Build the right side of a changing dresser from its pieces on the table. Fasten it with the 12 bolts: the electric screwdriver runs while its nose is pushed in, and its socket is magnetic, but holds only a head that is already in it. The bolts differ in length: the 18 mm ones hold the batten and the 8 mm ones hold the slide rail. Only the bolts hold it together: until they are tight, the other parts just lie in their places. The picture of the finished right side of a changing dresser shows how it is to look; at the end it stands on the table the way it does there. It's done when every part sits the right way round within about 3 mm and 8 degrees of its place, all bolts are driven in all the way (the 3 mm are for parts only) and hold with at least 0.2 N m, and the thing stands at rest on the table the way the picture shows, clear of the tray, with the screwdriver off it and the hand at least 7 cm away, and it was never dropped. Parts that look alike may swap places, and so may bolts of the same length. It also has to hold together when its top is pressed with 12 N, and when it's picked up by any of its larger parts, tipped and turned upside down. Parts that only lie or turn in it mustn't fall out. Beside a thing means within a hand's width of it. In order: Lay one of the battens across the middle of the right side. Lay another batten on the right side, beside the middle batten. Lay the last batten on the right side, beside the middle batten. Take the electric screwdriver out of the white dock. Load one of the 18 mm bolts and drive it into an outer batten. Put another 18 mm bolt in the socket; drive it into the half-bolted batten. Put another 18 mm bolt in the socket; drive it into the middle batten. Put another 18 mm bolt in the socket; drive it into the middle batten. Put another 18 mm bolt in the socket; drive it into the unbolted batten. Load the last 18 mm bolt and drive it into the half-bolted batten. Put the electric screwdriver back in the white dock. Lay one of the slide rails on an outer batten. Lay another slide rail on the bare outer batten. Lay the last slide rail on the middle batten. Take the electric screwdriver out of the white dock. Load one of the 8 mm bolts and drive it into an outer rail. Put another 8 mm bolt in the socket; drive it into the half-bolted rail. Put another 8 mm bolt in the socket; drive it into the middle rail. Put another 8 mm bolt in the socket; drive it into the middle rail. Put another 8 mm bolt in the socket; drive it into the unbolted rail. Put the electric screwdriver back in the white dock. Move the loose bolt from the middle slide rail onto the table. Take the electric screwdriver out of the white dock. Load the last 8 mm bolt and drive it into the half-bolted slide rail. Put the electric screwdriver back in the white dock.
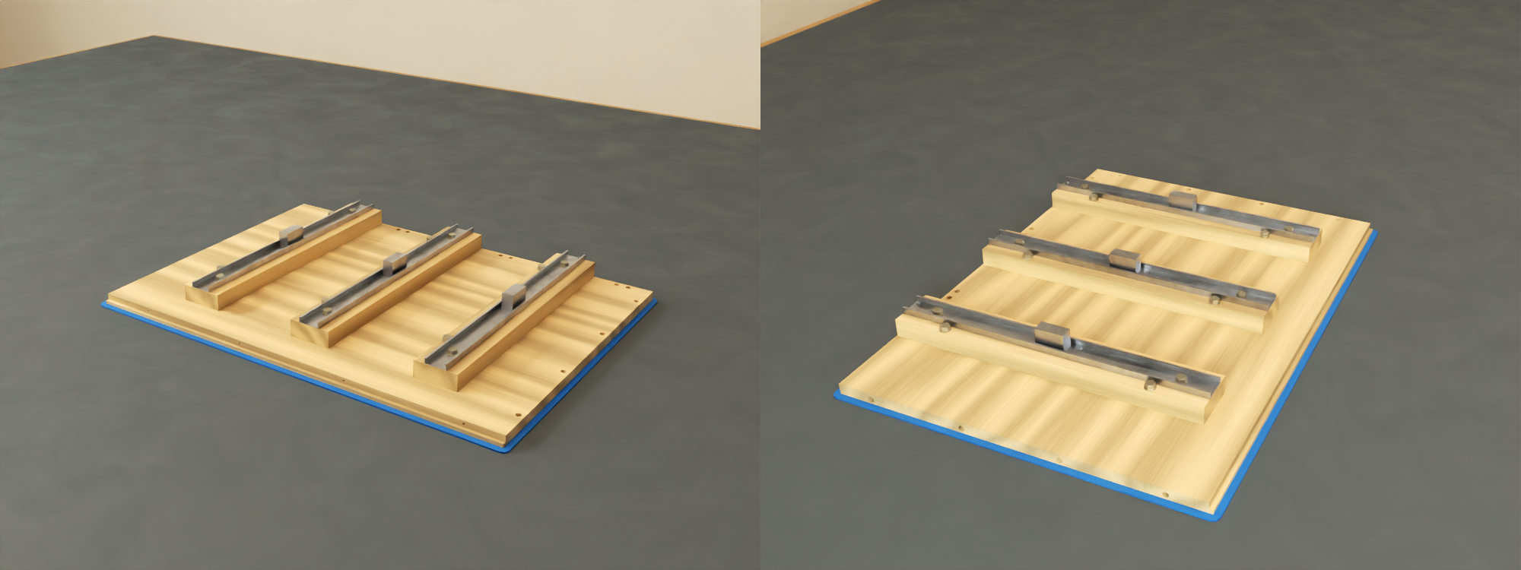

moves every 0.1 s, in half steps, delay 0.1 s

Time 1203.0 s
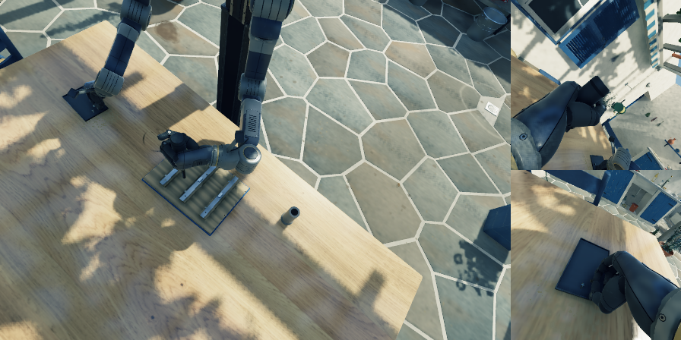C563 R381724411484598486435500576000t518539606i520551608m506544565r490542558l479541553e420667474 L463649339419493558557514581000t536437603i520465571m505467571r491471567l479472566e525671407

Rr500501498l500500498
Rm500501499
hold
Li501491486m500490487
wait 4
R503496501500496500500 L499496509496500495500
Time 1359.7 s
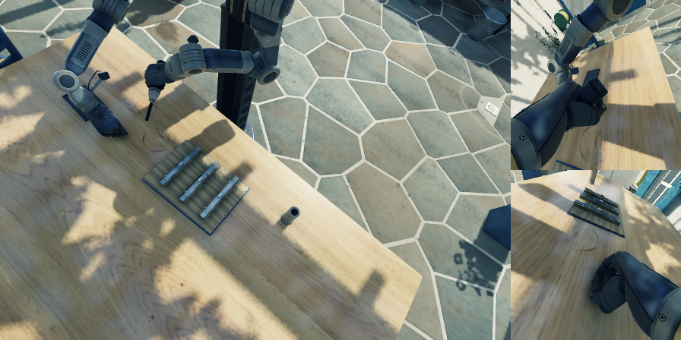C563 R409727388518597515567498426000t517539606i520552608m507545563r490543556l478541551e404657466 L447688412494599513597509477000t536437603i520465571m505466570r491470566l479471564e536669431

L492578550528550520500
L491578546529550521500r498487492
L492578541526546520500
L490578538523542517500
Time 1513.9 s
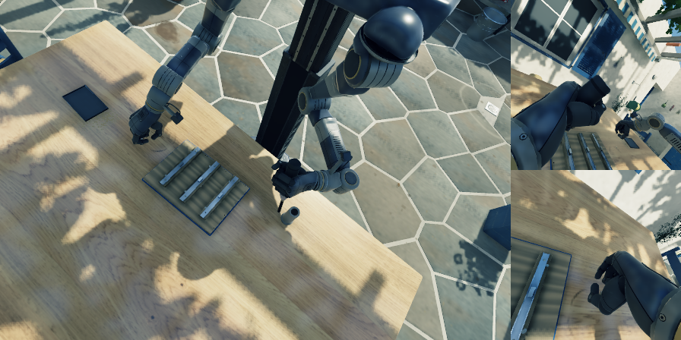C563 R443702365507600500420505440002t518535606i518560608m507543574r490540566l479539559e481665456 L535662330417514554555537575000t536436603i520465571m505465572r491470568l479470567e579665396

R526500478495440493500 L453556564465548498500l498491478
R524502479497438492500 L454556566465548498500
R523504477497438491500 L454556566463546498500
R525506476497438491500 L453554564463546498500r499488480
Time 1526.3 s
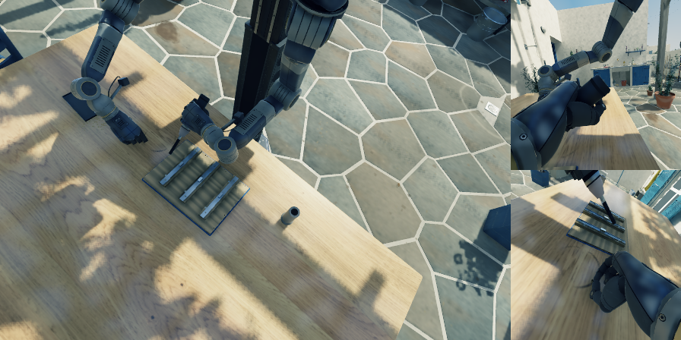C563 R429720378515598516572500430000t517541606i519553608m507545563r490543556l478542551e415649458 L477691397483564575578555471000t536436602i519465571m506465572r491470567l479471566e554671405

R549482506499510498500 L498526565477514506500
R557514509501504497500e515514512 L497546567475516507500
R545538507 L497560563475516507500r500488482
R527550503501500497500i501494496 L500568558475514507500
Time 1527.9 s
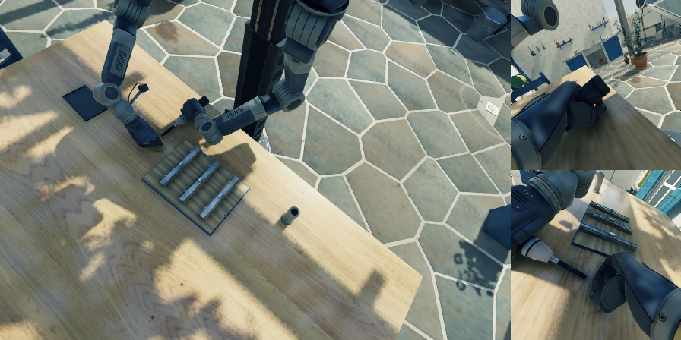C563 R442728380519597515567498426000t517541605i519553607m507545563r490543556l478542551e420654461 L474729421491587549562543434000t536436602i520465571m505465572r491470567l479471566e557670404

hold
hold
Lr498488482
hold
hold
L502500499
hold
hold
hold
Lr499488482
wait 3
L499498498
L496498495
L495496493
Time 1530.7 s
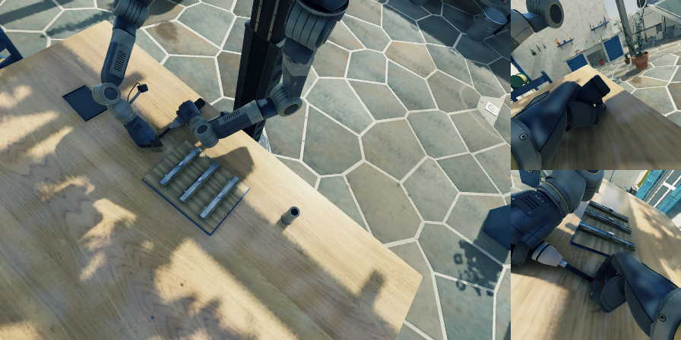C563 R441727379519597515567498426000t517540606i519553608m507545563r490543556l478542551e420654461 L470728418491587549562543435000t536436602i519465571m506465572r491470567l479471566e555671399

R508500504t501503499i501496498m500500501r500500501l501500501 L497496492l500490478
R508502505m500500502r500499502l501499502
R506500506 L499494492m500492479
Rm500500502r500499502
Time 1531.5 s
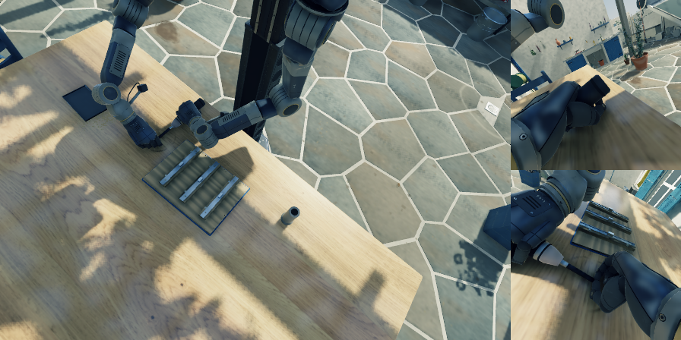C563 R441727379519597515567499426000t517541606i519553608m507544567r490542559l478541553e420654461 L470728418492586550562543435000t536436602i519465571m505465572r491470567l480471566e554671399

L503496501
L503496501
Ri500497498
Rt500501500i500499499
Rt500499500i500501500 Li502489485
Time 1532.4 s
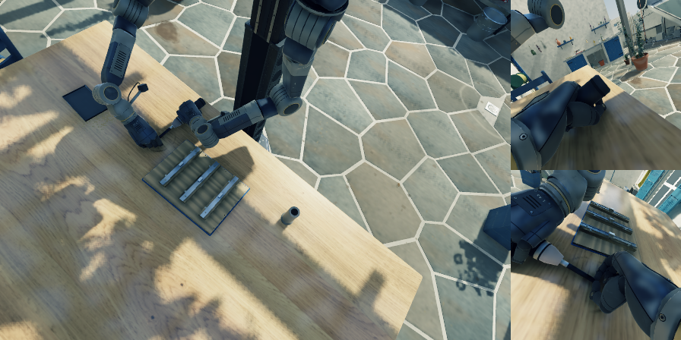C563 R442727380519597515567499426000t517539605i519555608m507544567r490542559l478541554e420654461 L471728418492586550562544435000t536436602i520465571m505465572r491470567l480471566e555671400

Ri500503500 L503498501
Rt501498501
Ll499490479
Ri500499500
R503496501i500499500 L506496504
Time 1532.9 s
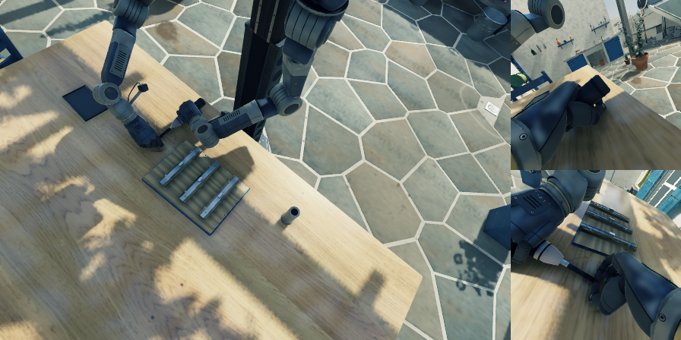C563 R442727380519597515567499426001t518535606i519559608m507544567r490542559l478541554e420654461 L471728418492586550562544435000t536436602i520465571m505465572r491470567l479471566e555671400

R503492501 L512492509
R503480501t499500500i499501500m500500502r500500502l500500501 L516482514
R503466501m500499504r500499504l501498503e486490509 L518474519
R501460502m499499505r500499505 L519470518
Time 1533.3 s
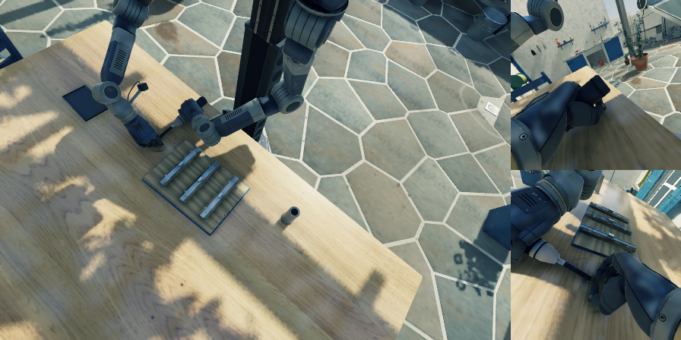C563 R442725380519597515567499426002t518534606i519558608m507544568r490542559l478541554e420654462 L472726420492586550562544435000t536436602i520465571m505465572r491470567l479471566e557671403

R501458502r500499504l500499504 L516466515
R503470501 L509476507
Rm500500502r500500502l500500502 L505490502
hold
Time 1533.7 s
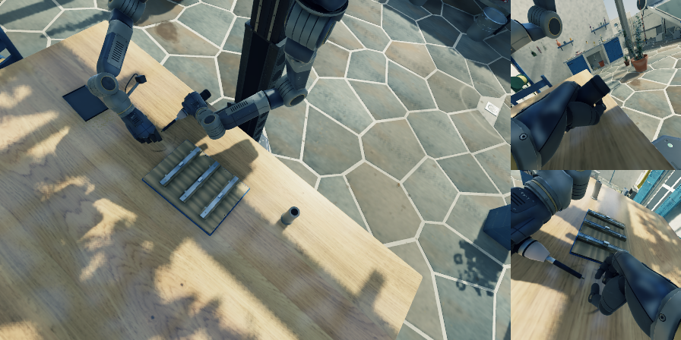C563 R442717380519597515567499426002t517535606i518560608m506543572r490540565l478539558e417652464 L475720423492586550562543435000t536436602i520465571m505465572r491470567l479471566e560669409

Rl501500501
Li501489485
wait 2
Ll500490478
hold
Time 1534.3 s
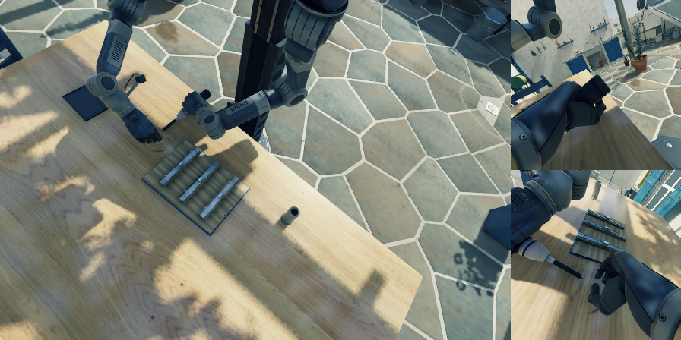C563 R442717380519597515567499426002t517535606i518560608m506543574r490541566l479539559e417652464 L476720423492586550562544435000t536436602i519465571m505465572r491470567l480471566e560669409

hold
hold
Lr498488483l499490479
hold
hold
hold
hold
hold
hold
hold
Li502489485
Lr499487483
hold
hold
hold
hold
hold
Ll499490479
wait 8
Lr499487483
hold
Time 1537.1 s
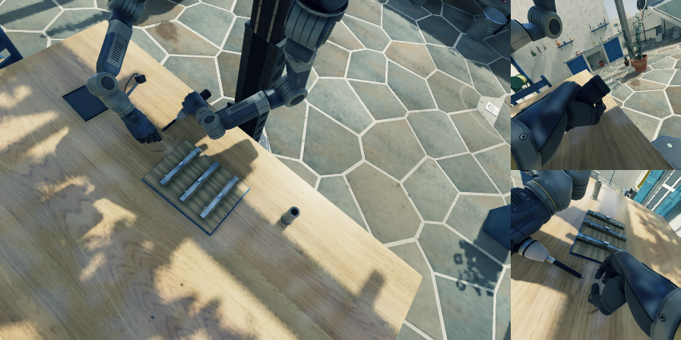C563 R442717380519597515567499426002t517535606i518560608m506543574r490541566l479539559e417652464 L476720423492586550562544435000t536436602i520465571m505465572r491470567l479471566e560669409

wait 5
R501496502499500503500 L501494497498498501500m501492478
R498490505498500505500 L503486490496494499500
R491478510495500508500 L503472480490486495500
R485464516490500512500 L505454462483472489500
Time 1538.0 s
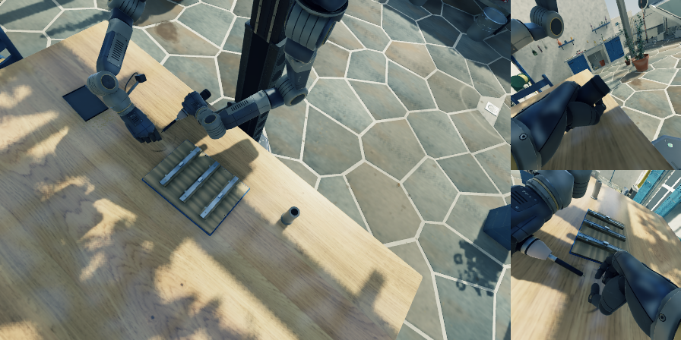C563 R441717380517597514567499426002t517535606i518560608m506543574r490541566l479539559e417652465 L476719422491587549564543436000t536436602i520465571m506465572r491470567l479471566e560669410

R482454521485500516500e493486551 L506440447477460485500e519478559
R482450526485500518500 L507432438470448481500
R483454523487500517500 L507430431467442478500
R489468517491500512500 L507432425467442480500
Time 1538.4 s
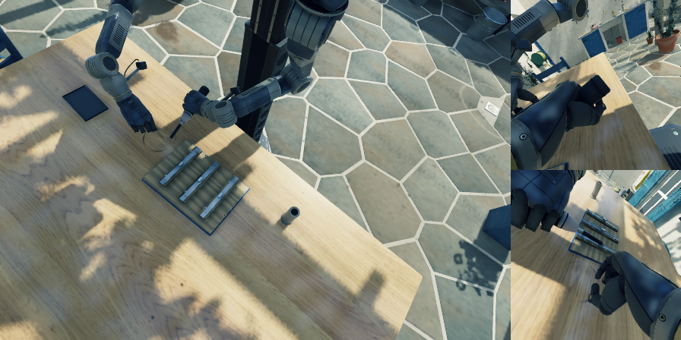C563 R437709383507600506567499426002t517535606i518560608m506543574r490541566l479539559e416649475 L476710412489593535581529449000t536436602i520465571m506465572r491470567l479471566e565665422

R495482508496500506500 L506434421472446482500
L504434418484450486500m500491479
R500498500 L505438413500456494500m500490480
L509442412518466504500
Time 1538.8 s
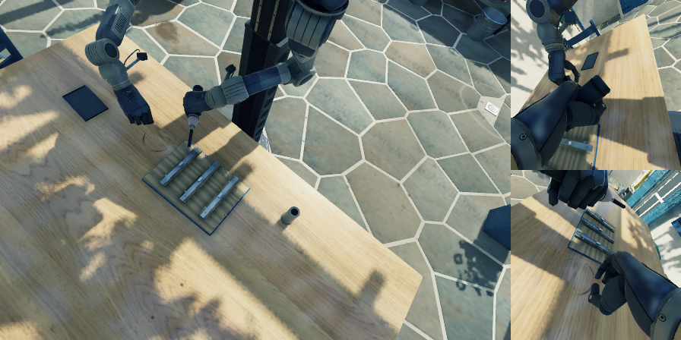C563 R434703386500600500567500426002t517535606i518560608m506543574r490541566l479539559e416648480 L478694392494599511599507489000t536436602i520465571m506467571r491470567l479471566e566663426

L510444409534474513500
L511448407546478522500m500490481
L512452404552482526500
L512452404554482527500t497491495
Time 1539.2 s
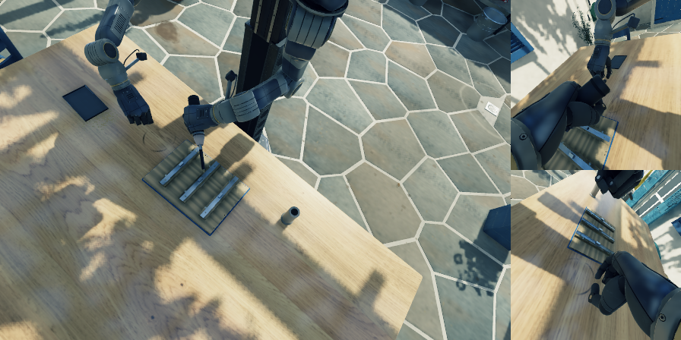C563 R434703386500600500567500426002t517535606i518560608m506543574r490541566l479539559e416648480 L479682373481593533598515515000t536435602i520465571m506467571r491470567l479471566e555669415

L512454404557482528500
L514458403558482530500
L514464403558480530500m499490482
L512470404558478532500
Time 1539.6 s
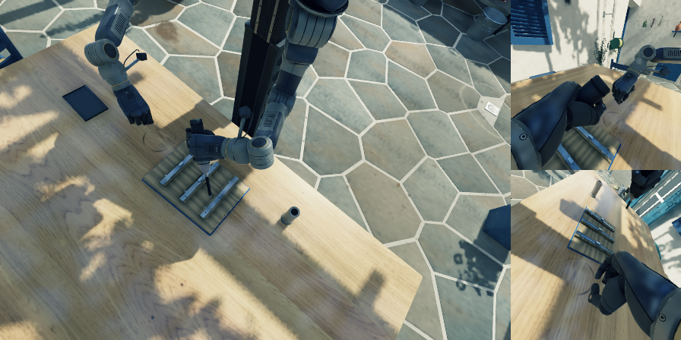C563 R434703386500600500567500426002t517535606i518560608m506543574r490541566l479539559e416648480 L480672355460568561591523534000t536436603i520465571m506467571r491470567l479471566e550671396

L511480407558480532500
L510492411557480528500
L509504424551482524500
L505518443539486520500
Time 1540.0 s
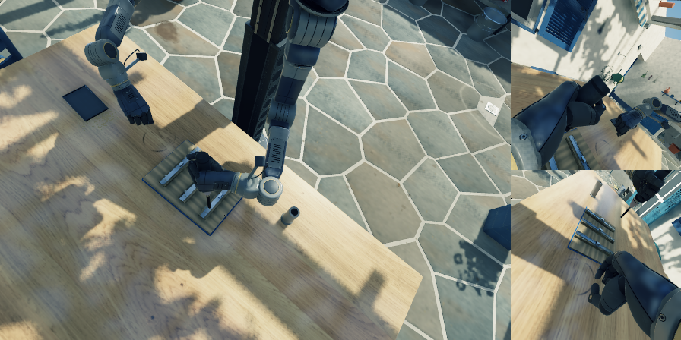C563 R434703386500600500567500426002t517535606i518560608m506543574r490541566l479539559e416648480 L482665331436517575577521561000t536436603i520465571m505466571r491470567l479471566e550670383

L503528463524490513500m500490483
L501530480510494505500t498490494
L500526494
L500516500499500498500
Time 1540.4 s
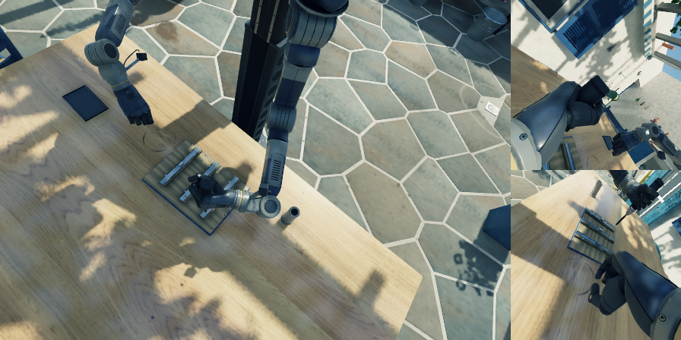C563 R434703386500600500567500426002t517535606i518560608m506543574r490541566l479539559e416648480 L483670321430493571570515570000t536436603i520465571m505466571r491470567l479471566e549669378

L501508502
hold
hold
Lm500489483
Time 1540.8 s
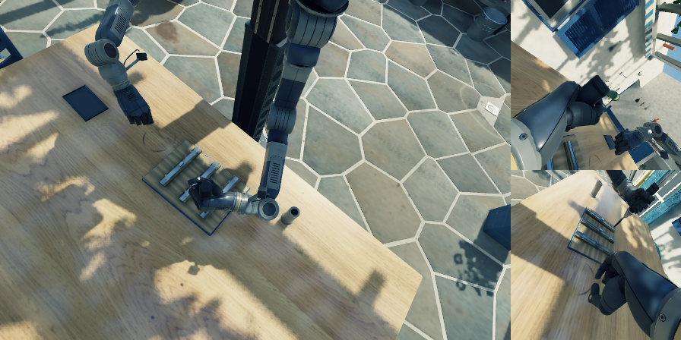C563 R434703386500600500567500426002t517535606i518560608m506543574r490541566l479539559e416648480 L482673321430493571570514570000t536436603i520465571m505466571r491470567l479471566e549669377

Lt498490493
hold
hold
Lm500489484
hold
hold
hold
Lr498487484
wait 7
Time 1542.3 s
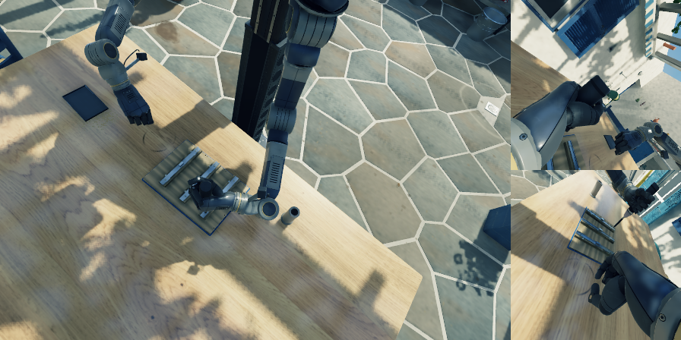C563 R434703386500600500567500426002t517535606i518560608m506543574r490541566l479539559e416648480 L482673321430493571570514570000t536435602i520465571m505466571r491470567l479471566e549669378

Li502489484
Lr499487484
hold
hold
hold
Lt498491494
hold
hold
Ll500490479
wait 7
Ll499490480
hold
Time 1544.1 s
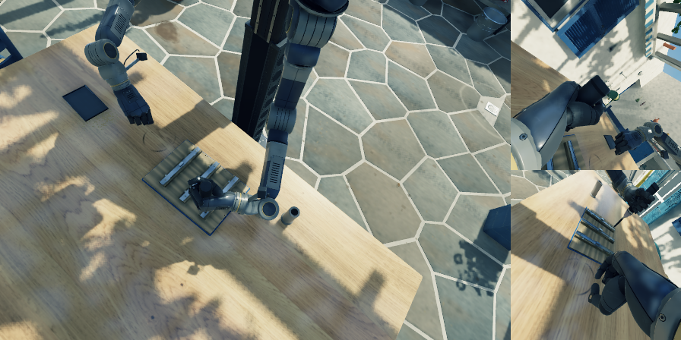C563 R434703386500600500567500426002t517535606i518560608m506543574r490541566l479539559e416648480 L482673321430493571570514570000t536435602i520465571m505466571r491470567l479471566e549669378

Lr499487483
hold
hold
hold
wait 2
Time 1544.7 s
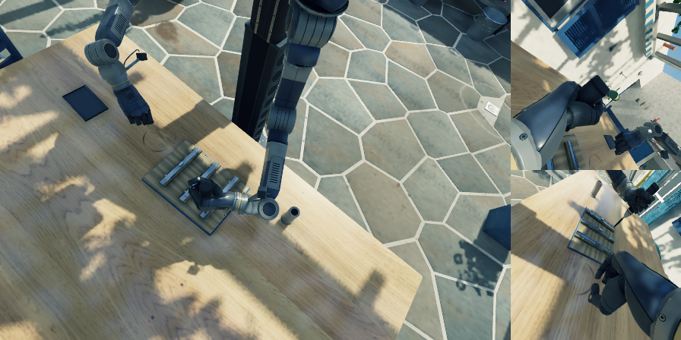C563 R434703386500600500567500426002t517535606i518560608m506543574r490541566l479539559e416648480 L482673321430493571570514570000t536435602i520465571m505466571r491470567l479471566e549669378

hold
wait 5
L501500504
L501504504499500498500
L501504504
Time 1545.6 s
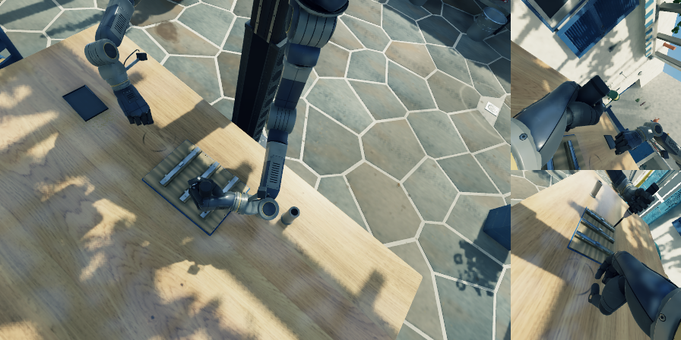C563 R434703386500600500567500426002t517535606i518560608m506543574r490541566l479539559e416648480 L482674321430493571570514570000t536435602i520465571m505466571r491470567l479471566e549669378

L501504504
hold
hold
hold
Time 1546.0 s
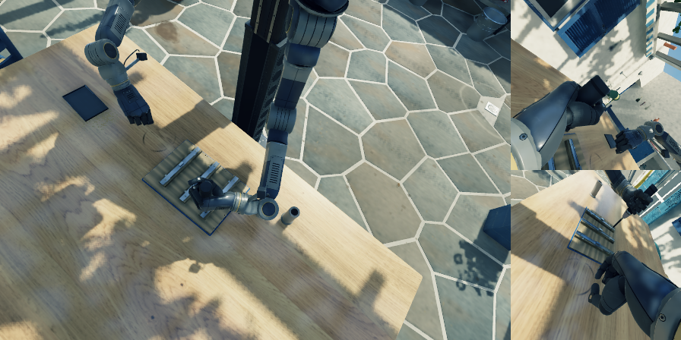C563 R434703386500600500567500426002t517535606i518560608m506543574r490541566l479539559e416648480 L482675321430493571570514570000t536435602i520465571m505466571r491470567l479471566e549669378

hold
hold
L501498502
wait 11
Lr498487483
hold
hold
hold
hold
hold
hold
hold
hold
Lt497491494
hold
hold
hold
Lr499487483
hold
hold
hold
Lt498491495
hold
L501500504
L501502504e508500497
L501504502
L500504500i503489484
L501502502
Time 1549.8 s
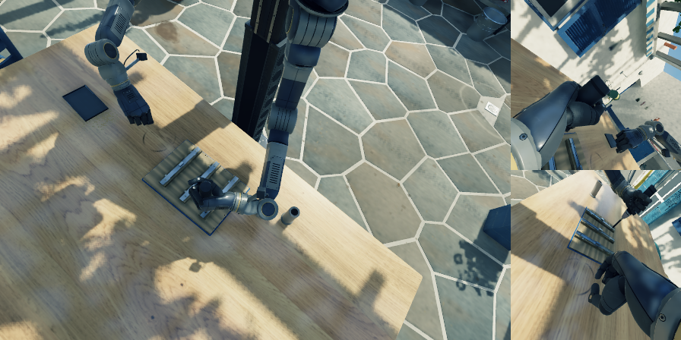C563 R434703386500600500567500426002t517535606i518560608m506543574r490541566l479539559e416648480 L482676321430493571570513570000t536436603i520465571m505466571r491470567l479471566e550669378

L501500504
hold
L501500504
L501500504499500498500
Lt498490493
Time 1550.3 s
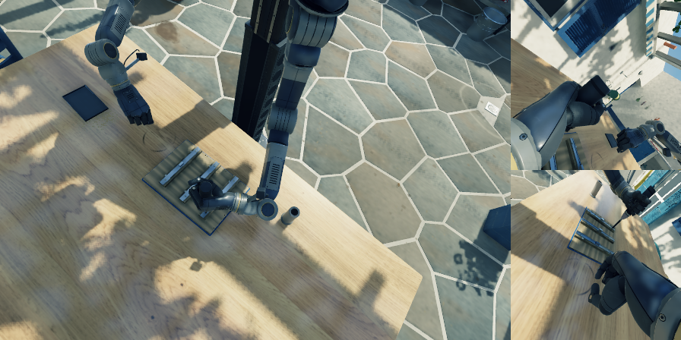C563 R434703386500600500567500426002t517535606i518560608m506543574r490541566l479539559e416648480 L482677322430494571570514570000t536436603i520465571m506466571r491470567l479471566e550669377

Li502489484
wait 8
Lt497491494
hold
hold
Lm499489484
Lt498491495
Li501489484
hold
hold
Lr499487484
Lm500490483
hold
Li502489484
hold
hold
hold
Lt497490494m501491482
hold
hold
hold
hold
hold
Lt498490493
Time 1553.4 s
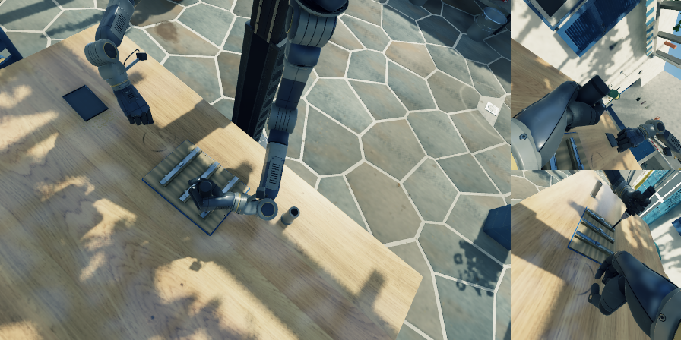C563 R434703386500600500567500426002t517535606i518560608m506543574r490541566l479539559e416648480 L482677322430494571570514570000t536435602i520465571m506466571r491470567l479471566e550669377

Lm500490482
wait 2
L501500502
L501504502
L501508502m499490483
L501508502r498487483
L501508502
hold
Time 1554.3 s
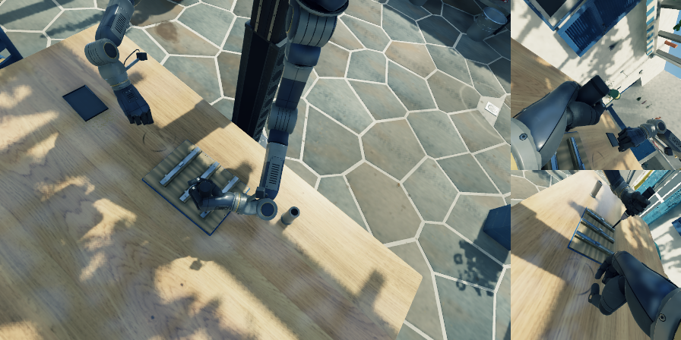C563 R434703386500600500567500426002t517535606i518560608m506543574r490541566l479539559e416648480 L482677322430495571570514570000t536435602i520465571m505466571r491470567l479471566e550669377

hold
L503506501
Lm500490483
hold
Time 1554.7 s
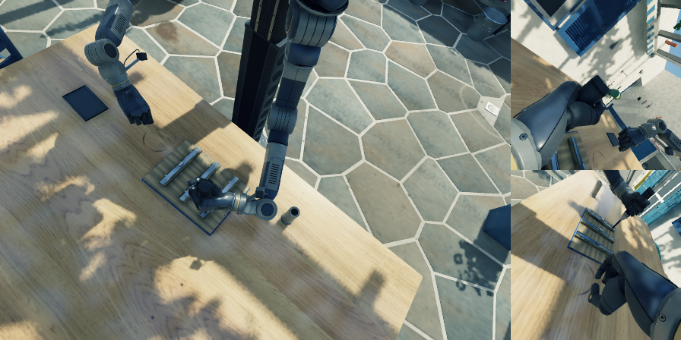C563 R434703386500600500567500426002t517535606i518560608m506543574r490541566l479539559e416648480 L482678322430495571570514570000t536435602i520465571m505466571r491470567l479471566e550669377

hold
hold
hold
L503506501
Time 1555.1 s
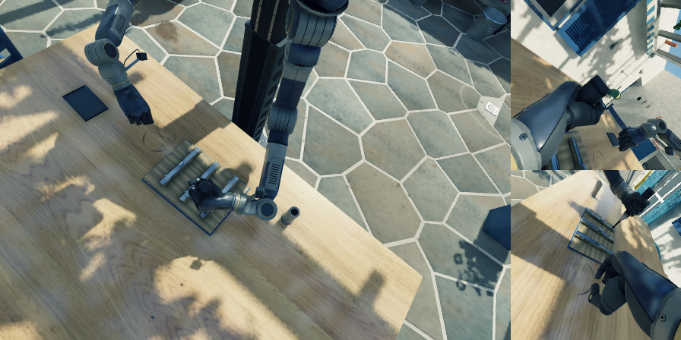C563 R434703386500600500567500426002t517535606i518560608m506543574r490541566l479539559e416648480 L482678322430495571570514570000t536435602i520465571m505466571r491470567l479471566e550669377

hold
hold
hold
hold
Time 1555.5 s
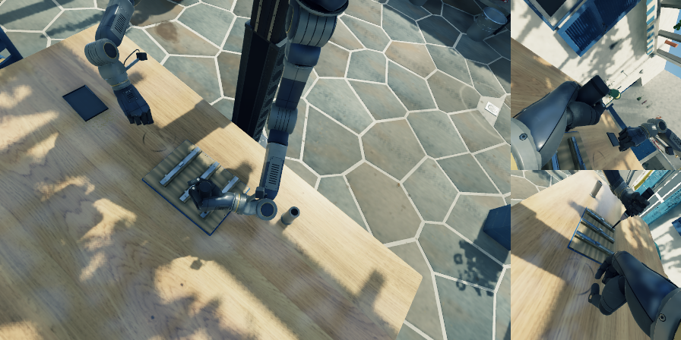C563 R434703386500600500567500426002t517535606i518560608m506543574r490541566l479539559e416648480 L482678322430495571570514570000t536435602i520465571m505466571r491470567l479471566e550669377

Li503489484
L503506501
hold
Lt497491494
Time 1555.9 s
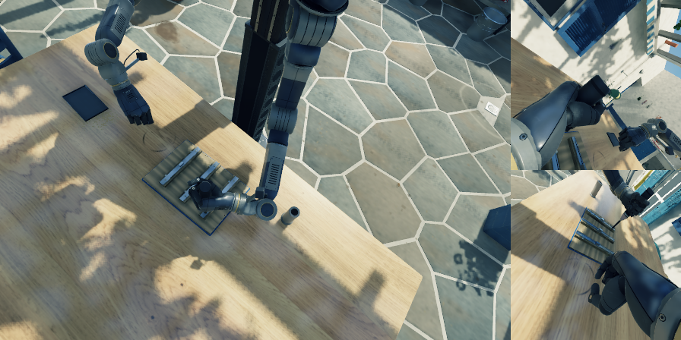C563 R434703386500600500567500426002t517535606i518560608m506543574r490541566l479539559e416648480 L482678322430495571570514570000t536435602i520465571m505466571r491470567l479471566e550669377

hold
Li502489484
L503506501
Lr499487484
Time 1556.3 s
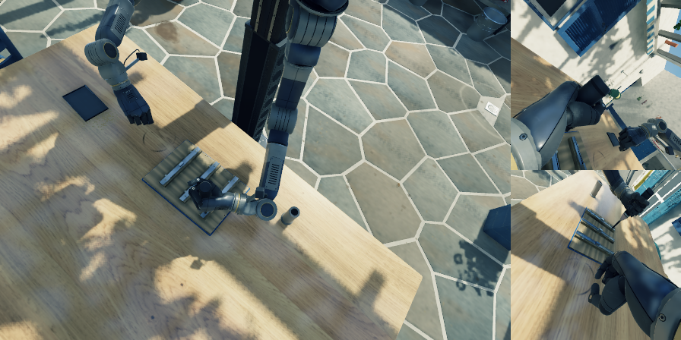C563 R434703386500600500567500426002t517535606i518560608m506543574r490541566l479539559e416648480 L482678322430495571570514570000t536435602i520465571m505466571r491470567l479471566e550669377

hold
Lm500490484
hold
hold
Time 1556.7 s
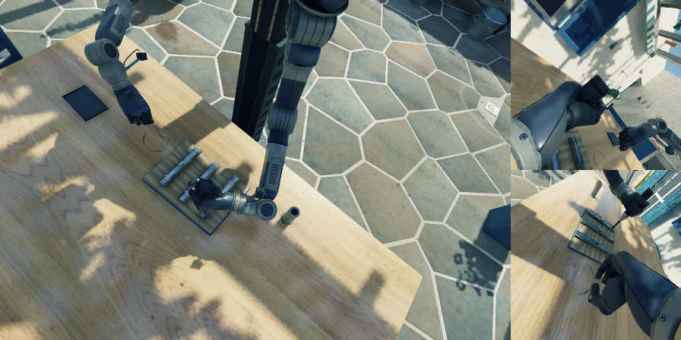C563 R434703386500600500567500426002t517535606i518560608m506543574r490541566l479539559e416648480 L482678322430495571570514570000t536435602i520465571m506466571r491470567l479471566e550669377

L503506501
hold
hold
hold
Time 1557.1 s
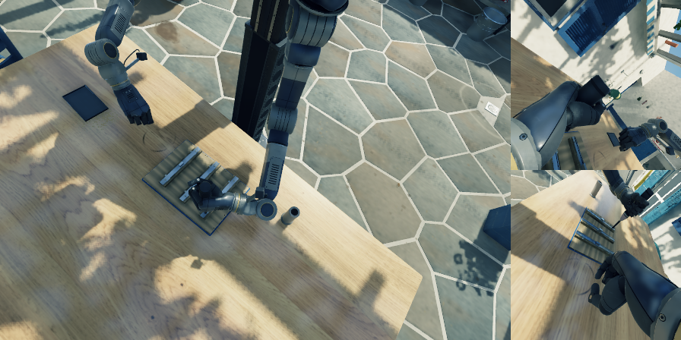C563 R434703386500600500567500426002t517535606i518560608m506543574r490541566l479539559e416648480 L482679322430495571570514570000t536435602i520465571m506466571r491470567l479471566e550669377

hold
Li501489484r499487483
Lt498491495
hold
hold
hold
hold
Lr498488483
hold
hold
Li502489484
Lm499490483
Ll499490479
hold
Lt497490493
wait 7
Lt498491494
Lm500490483
Lr499487483
hold
Lt497491495
hold
